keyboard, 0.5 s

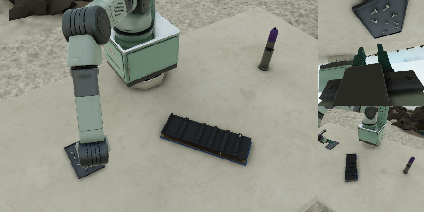R -226 819 617, -22 72 66, -95 1 -33, 30. Camera 898, -1 72 69, 100 1 0

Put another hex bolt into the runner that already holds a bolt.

> a38 f33 s7 i11 e1 j4
